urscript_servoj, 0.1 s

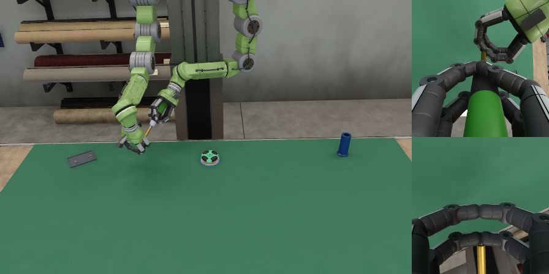R joints 5 4 43 39 130 133 -114, 452 -239 69, -34 1 -94, -48 -86 17, 0, tips 18 -6 128, 18 5 128, -18 7 129, -18 -7 129. L joints -66 -20 14 104 134 60 -9, 352 -167 149, 65 -48 -59, 10 -72 69, 0, tips 21 1 142, 18 -7 146, -18 1 142, -18 9 146. Torso joints 799. Base. Camera 1722 96 963, -83 -3 -55, -1 100 -3
servoj([0.0947, 0.0636, 0.7485, 0.6744, 2.2621, 2.3191, -1.9883]) # right
rq_move(255) # right
set_thumb([0.018, -0.006, 0.128]) # right
set_index([0.018, 0.005, 0.128]) # right
set_middle([-0.018, 0.007, 0.129]) # right
set_ring([-0.018, -0.007, 0.129]) # right
servoj([-1.1516, -0.3525, 0.2394, 1.8087, 2.3315, 1.0546, -0.1615]) # left
rq_move(255) # left
set_thumb([0.021, 0.001, 0.142]) # left
set_index([0.018, -0.007, 0.146]) # left
set_middle([-0.018, 0.001, 0.142]) # left
set_ring([-0.018, 0.009, 0.146]) # left
set_torso([0.799])
set_base([0.000, 0.000, 0.0000])

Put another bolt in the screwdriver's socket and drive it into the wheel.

servoj([0.0933, 0.0587, 0.7511, 0.6787, 2.2610, 2.3193, -1.9861]) # right
set_thumb([0.018, -0.002, 0.125]) # right
set_index([0.018, -0.002, 0.124]) # right
set_middle([-0.018, -0.003, 0.123]) # right
set_ring([-0.018, 0.002, 0.123]) # right
servoj([-1.1511, -0.3531, 0.2401, 1.8099, 2.3332, 1.0553, -0.1635]) # left
set_thumb([0.018, -0.023, 0.125]) # left
set_index([0.018, 0.037, 0.109]) # left
set_middle([-0.018, 0.034, 0.114]) # left
set_ring([-0.018, -0.035, 0.111]) # left
set_base([0.000, 0.000, -0.0001])
